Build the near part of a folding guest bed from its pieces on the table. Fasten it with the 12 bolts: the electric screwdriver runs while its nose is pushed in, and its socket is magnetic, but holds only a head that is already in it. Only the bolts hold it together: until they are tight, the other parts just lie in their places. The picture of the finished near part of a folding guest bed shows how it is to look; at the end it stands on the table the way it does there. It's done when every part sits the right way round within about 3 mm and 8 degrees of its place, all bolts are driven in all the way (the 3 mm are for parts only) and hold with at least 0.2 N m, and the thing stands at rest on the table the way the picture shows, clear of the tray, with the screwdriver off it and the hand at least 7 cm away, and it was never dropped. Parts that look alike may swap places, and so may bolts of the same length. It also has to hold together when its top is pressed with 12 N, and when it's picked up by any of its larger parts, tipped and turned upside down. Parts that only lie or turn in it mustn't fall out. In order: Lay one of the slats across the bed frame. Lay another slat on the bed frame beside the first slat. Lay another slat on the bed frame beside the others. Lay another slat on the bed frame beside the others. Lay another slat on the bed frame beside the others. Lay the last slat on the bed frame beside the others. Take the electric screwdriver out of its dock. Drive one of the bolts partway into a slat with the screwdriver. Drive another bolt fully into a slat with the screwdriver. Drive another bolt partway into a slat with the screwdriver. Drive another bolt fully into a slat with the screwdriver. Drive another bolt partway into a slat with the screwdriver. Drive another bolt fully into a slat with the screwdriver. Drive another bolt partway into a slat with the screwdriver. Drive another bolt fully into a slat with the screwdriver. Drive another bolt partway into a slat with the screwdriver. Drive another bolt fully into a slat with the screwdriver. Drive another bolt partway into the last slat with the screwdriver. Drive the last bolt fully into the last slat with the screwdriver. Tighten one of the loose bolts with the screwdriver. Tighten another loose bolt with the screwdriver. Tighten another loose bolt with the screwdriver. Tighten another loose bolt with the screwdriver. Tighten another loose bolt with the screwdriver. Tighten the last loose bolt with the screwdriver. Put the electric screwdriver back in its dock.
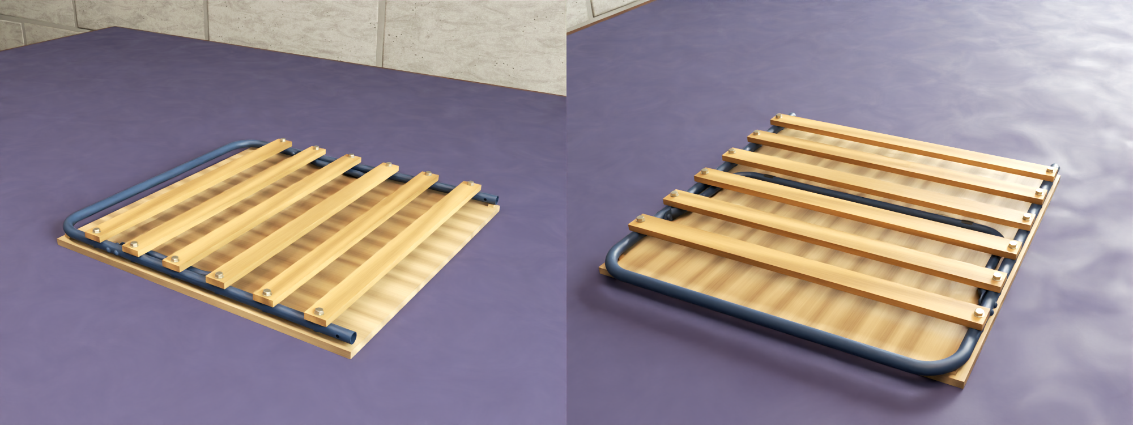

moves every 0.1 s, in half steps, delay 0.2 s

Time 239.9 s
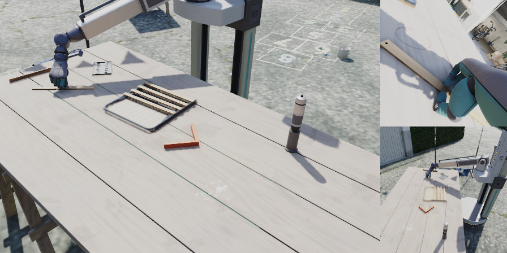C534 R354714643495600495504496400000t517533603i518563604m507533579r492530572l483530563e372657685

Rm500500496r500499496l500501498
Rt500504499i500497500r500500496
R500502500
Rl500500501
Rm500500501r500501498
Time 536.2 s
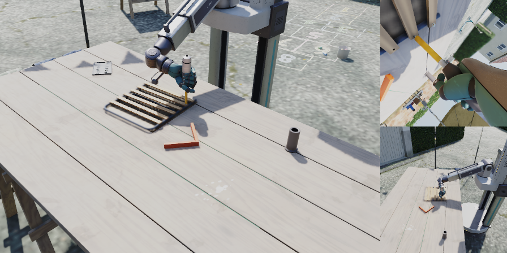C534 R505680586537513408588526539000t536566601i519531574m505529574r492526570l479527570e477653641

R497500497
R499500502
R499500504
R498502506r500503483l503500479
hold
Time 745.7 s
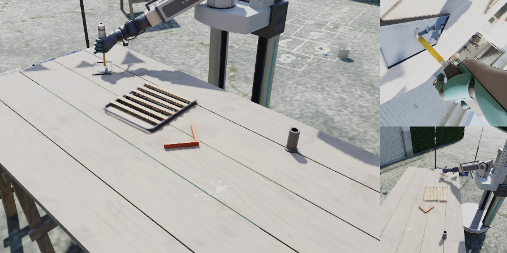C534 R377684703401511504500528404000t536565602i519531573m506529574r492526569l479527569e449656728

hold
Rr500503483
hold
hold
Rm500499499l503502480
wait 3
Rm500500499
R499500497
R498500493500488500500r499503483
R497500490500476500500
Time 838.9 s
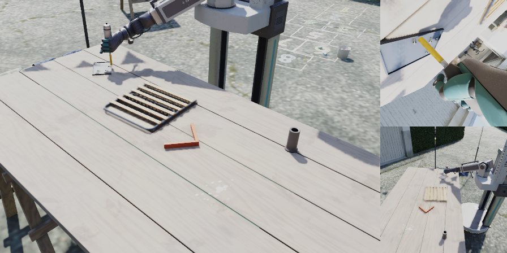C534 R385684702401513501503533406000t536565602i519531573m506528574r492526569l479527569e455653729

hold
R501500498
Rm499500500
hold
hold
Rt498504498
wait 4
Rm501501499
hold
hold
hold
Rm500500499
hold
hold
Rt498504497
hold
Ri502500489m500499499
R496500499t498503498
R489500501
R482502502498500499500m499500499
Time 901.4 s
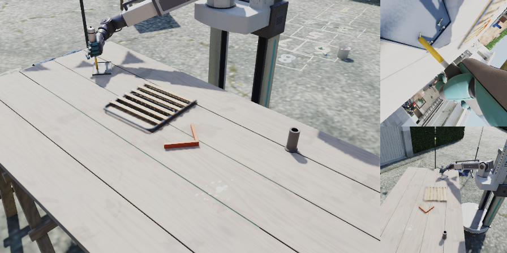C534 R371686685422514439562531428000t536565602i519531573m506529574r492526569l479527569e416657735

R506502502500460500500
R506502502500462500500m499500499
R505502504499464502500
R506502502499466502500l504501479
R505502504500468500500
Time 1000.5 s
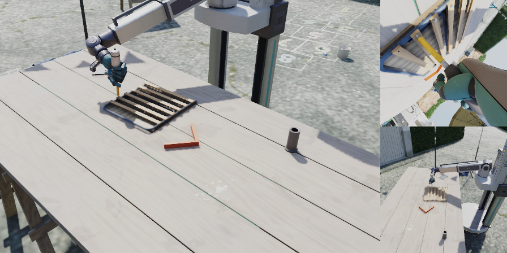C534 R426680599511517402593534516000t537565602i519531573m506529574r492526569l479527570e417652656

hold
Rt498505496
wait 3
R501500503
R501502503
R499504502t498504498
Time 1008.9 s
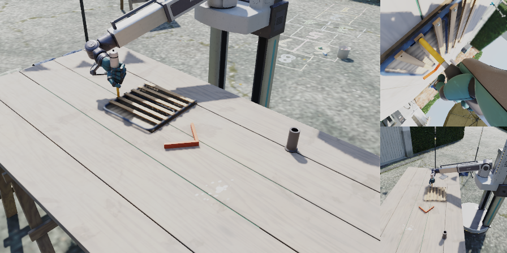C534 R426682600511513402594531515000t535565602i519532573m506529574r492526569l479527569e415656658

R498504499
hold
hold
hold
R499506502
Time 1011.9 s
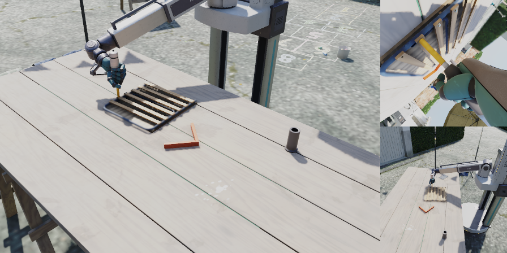C534 R426683600512513402594531515000t536565601i519531574m506528574r492526569l479527569e415656658

R516508484523500520500t499500500
R517508482524500521500
R516508484526500524500t498502500l503500482
R517508482526500524500m500501498
R516508484528500524500t498502499
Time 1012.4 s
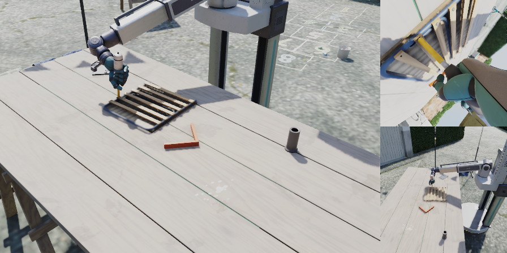C534 R429684597509528404589540520000t536564602i519531574m506529574r492526569l479527569e421649652

R513508486526500524500t497503498i500499491
R510504491518500517500
hold
Rt497503499
hold
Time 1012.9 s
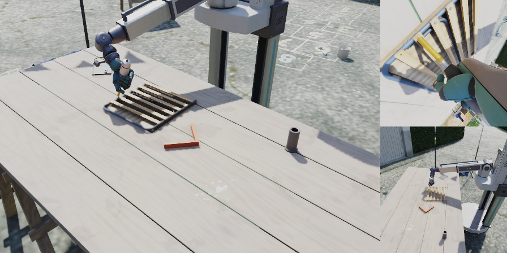C534 R432688594502546411581552529000t536564602i519531573m506529574r492526569l479527569e430642644

hold
Rt497504498m500500498
hold
hold
Rt497505497i501500491
hold
Rm500499498l504500482
hold
Ri502499492
hold
hold
Rr499503484
hold
Rt497505497m499500499
hold
hold
Rr500503484
Rl504500483
Rm501500498l503500483
Rl504500483
Rl503500483
Rl504500483
hold
Rl503500483
Rt497505498
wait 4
Rt498506496
R499488502
R499470504501502498500
R487456519498510499500
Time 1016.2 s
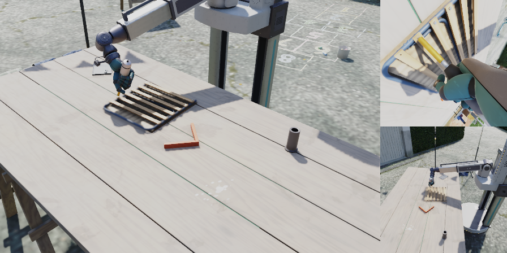C534 R432688593502547412580552530000t535565602i519532573m506529574r492526569l479527569e430641644

R471452536494522500500l504501483
R461458552489532501500m499501498
R456466559489536501500t498505497
R456472561489536501500
R455476563489538501500
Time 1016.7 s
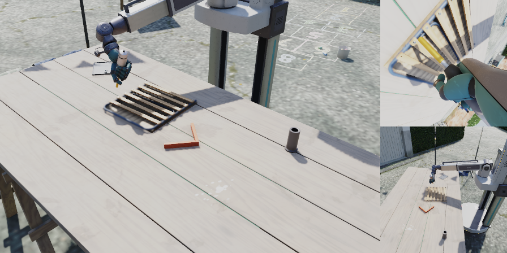C534 R427679600489543410583553516000t535565602i519532573m505529574r492526569l480527570e431635654

R456482565489538502500i501498492l503500483
R456484567489538502500m501500499l504500483
R457488570489536501500l503500483
R458490572489536501500
R460492573489538501500t498505497
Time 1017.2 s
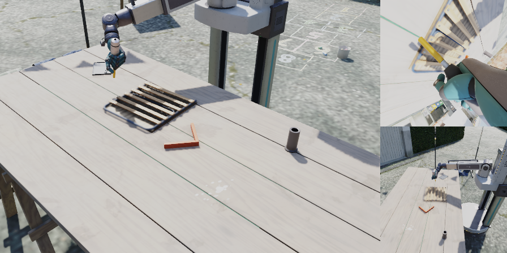C534 R414673617459533415582554482000t536565602i519531574m505529574r492526569l480527570e435633675

R462494574489538501500
R462500574489538501500m500499498
R463504576489538501500
R465506577491538501500i500499492
R467508577491536501500
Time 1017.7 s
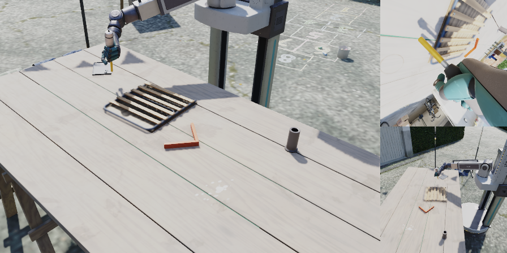C534 R403671636433524430571550450000t536565602i519531574m506529574r492526569l479527570e440635693

R467510577489536501500
R468512580489538501500
R470516581489538501500t499505497
R470520581489538501500
R470526581491538501500m499500498
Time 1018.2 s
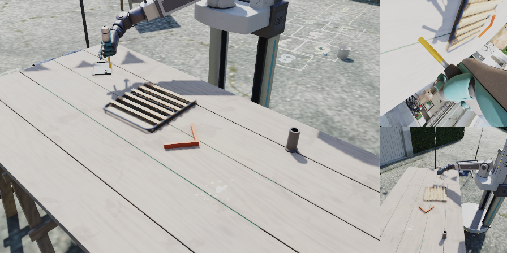C534 R393673658413517453549544425000t536565602i519531574m506529574r492526569l479527570e446641707

R473532579492538499500i501499492
R477532572492534499500
R483532562492530499500t498504497
R487526549494522498500
R491520531496514499500
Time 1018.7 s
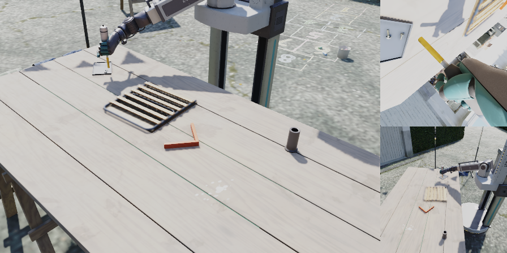C534 R386679680403513482522536409000t536566601i519531573m505529574r492526569l479527570e450649717

R493514519498510499500m501500499
R496508511
R498502506501504498500
hold
Rt498503499
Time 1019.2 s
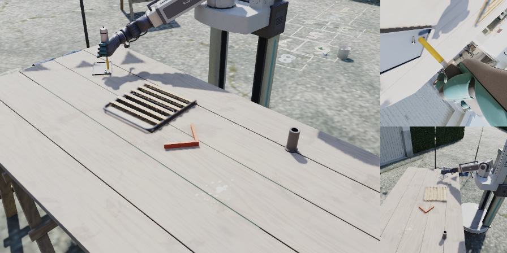C534 R383684689401512494510532406000t536566601i519531573m506529574r492526569l479527570e452654721

R499500497499500497500
hold
hold
Rm500501498
hold
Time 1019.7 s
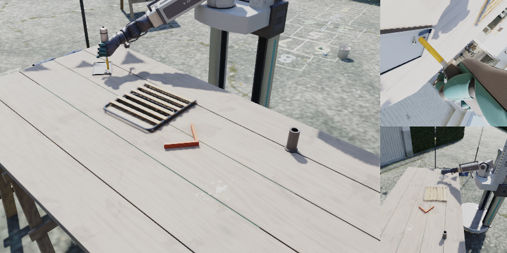C534 R383684689401512495509531405000t536565601i519531573m506529574r492526569l479527570e452654721

hold
hold
Rl504501484
hold
Rm499500499
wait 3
Rm500499498l503500484
hold
hold
Rt498503499
Rm501500498
R496498501
R487498502501502498500
R482500502
R482502502499504497500t498504498
R487502502
R494504500
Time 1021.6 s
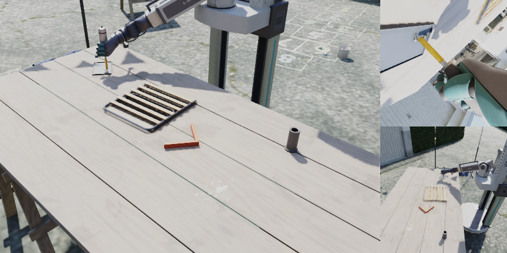C534 R381684690401512496508531405000t536565602i519531573m506529574r492526569l479527570e450654721

R498506499
R500508500
R500506500t498504497
Rm499500499
Rl503500484
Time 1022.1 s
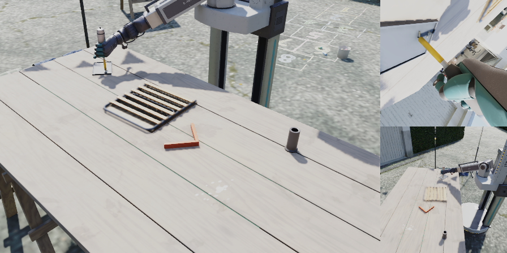C534 R379686690401513497507531405000t536565602i519531573m506529574r492526569l479527570e448656721

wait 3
Rm500501498
hold
hold
Rm501500498
hold
R499502497503498499500t498503499
R498500495500486500500
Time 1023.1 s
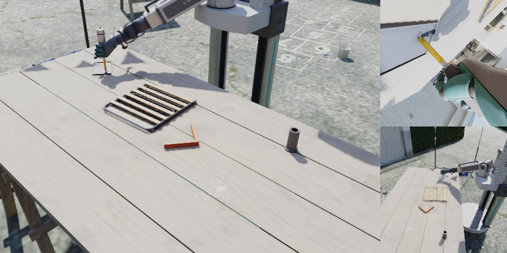C534 R379686690401513497507531405000t536566601i519531574m506529574r492526569l479527570e448656721

R496500494500474500500
R493500495500466500500
R491502495500464500500
R493502495500462500500r500503484
R493502495500462500500
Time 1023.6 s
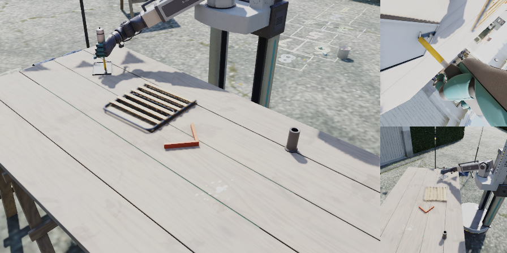C534 R379686689403513479524531408000t536565602i519531573m506529574r492526569l479527570e444656725

R492500497500462500500m500499499
R492500497500462500500
R494502500500462500500t498504498
R496502501500462500500
R496502501500460500500
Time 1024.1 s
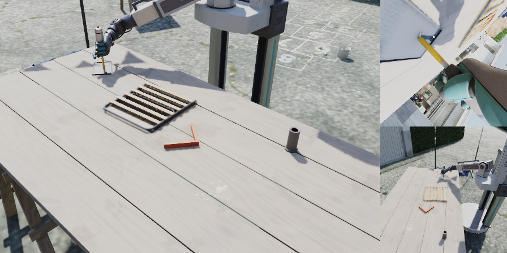C534 R378686687415513448553531421000t536565602i519531573m506529574r492526569l479527570e431657733

R496502501500460500500
R497502501500462500500l504501483
R497502501500464500500m499500498
R499500502500466500500
R499500504500466500500
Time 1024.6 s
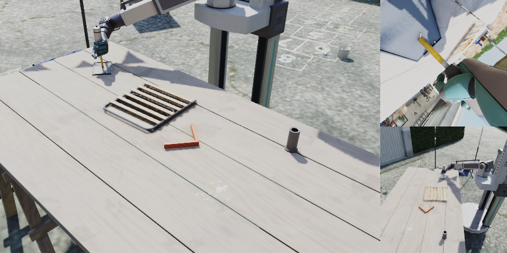C534 R379686687437514423576530443000t536565602i519531574m506528574r492526569l480527570e415658739

R499500504499468502500t498504497
R499500502499472502500
R499502502500476500500
R499502502500480500500m501501498l503500483
R498500499500488500500
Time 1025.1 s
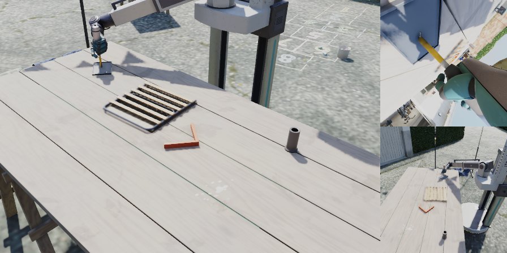C534 R380686687459513410589530465000t536566601i519531574m505529574r492526569l480527570e401659741

Rl502502481
hold
Rt498503499l502501482
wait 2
Rm500500499
Rl503501481
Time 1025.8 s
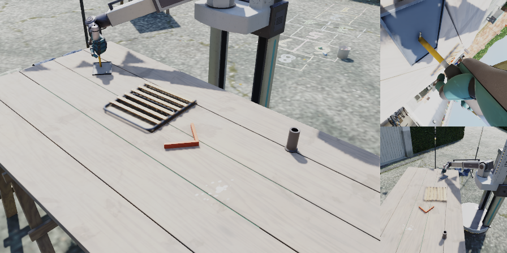C534 R381686687466514407591530471000t536565602i519531574m506529574r492526569l479527569e397659741

hold
hold
Rm500499498
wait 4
Rl503501480
hold
R498498499499502502500m500500499
R499490502499508502500
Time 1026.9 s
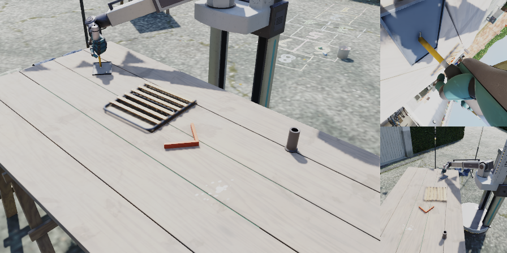C534 R381686687466514407591530471000t536565602i519531574m506528574r492526569l479527569e397659741

R498488506500518500500
R497490509500530500500
R495494513500536500500
R495496513502538501500
R494498513503538499500
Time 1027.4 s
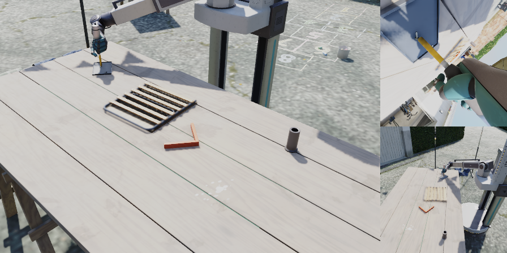C534 R379684689452512413585530457000t536565602i519531574m506529574r492526569l479527569e403658742

R494500511503538499500
R494500511503538499500
R494498511502540501500m500501499
R494498511502540501500l503501479
R495498509501538498500
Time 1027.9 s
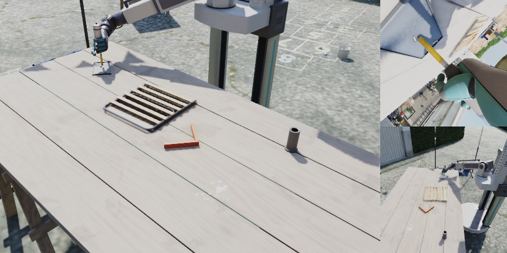C534 R377684693426513434566530432000t536565602i519531574m506529574r492526569l479527569e417657743

R495498509501538498500m500500498
R494498511503540499500
R494498511502540501500
R493498508502538501500
R493498508503538499500
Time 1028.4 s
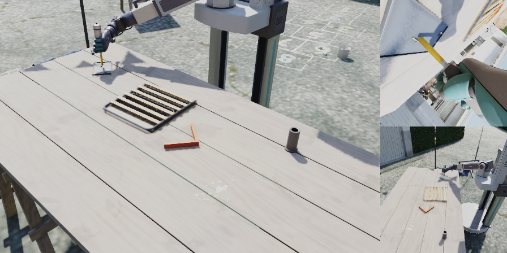C534 R374684697408513463539531413000t536565602i519531573m506529574r492526569l479527569e431655739

R493498508501538498500
R495500507501534498500
R496500505501528498500
R497502503501520498500
R497506501503510499500
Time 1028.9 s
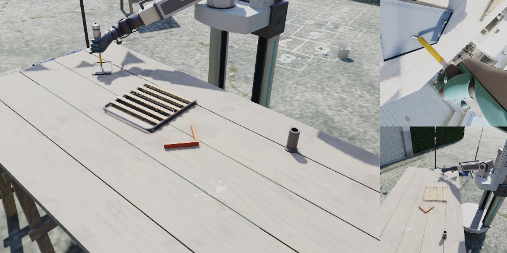C534 R372684701401513494510531405000t536565602i519531573m506529574r492526569l479527569e440655731

R499508497503504499500
R499508497
R501508498m500499499l503501478
hold
R499502497500494500500
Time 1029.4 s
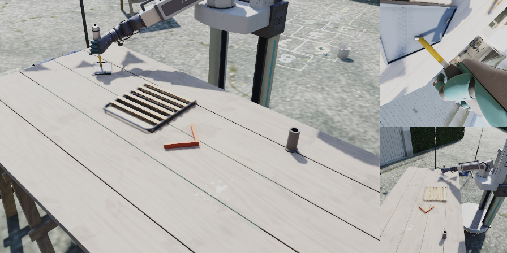C534 R371686701401513501503531405000t536565602i519531573m506529574r492526569l479527569e442656728

R495502496500482500500
R493502495498472499500t499504498
R494502494498466499500
R493500495500464500500
R493500495502462501500m500500498
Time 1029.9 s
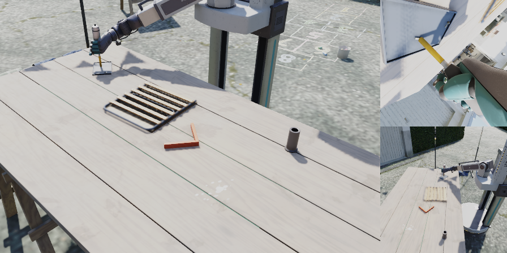C534 R371686700402514487516531406000t536565602i519531573m506528574r492526569l479527569e439656731

R492502497500460500500
R493502495500460500500
R492500497500462500500
R492500499500462500500m500501499
R494502500500460500500t498504498
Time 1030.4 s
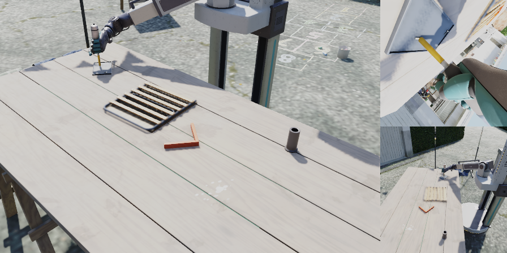C534 R370686698411514456546531417000t537565602i519531573m506528574r492526569l479527569e426657740

R496502499500460500500
R496500501500462500500r499503484
R495500502500462500500
R497500501500462500500
R499500502500464500500
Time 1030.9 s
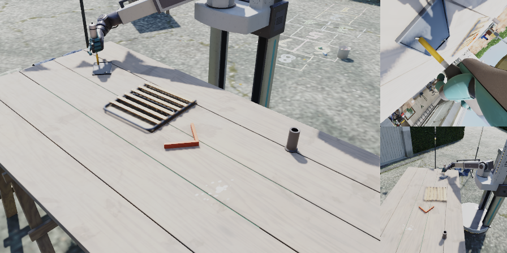C534 R370686698431514429571530437000t536565602i519531574m505529574r491526569l479527569e411658747

R499500502500468500500r500503484
R499500502500470500500m500500499
R500500500499472502500
R500502500500476500500l504501478
R499502502500482500500l504500479
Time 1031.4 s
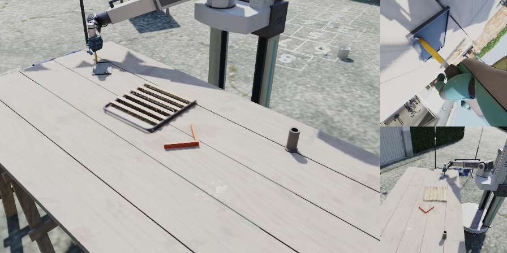C534 R372686698454513412586530460000t536565602i519531574m505529574r492526569l479527569e396659750

R501502503t497504498
Rm500499499
R498500495
R494500492
R497500497
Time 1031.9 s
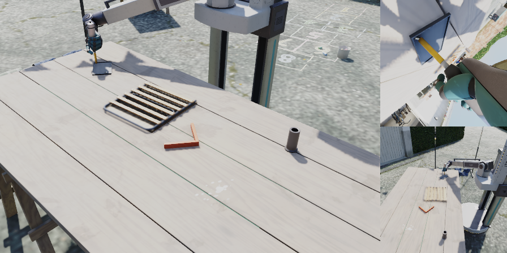C534 R372686699463513408590530468000t536565602i519531574m505529574r492526569l479527569e390659751

R502502501r500503484
hold
hold
Rm500500498
hold
hold
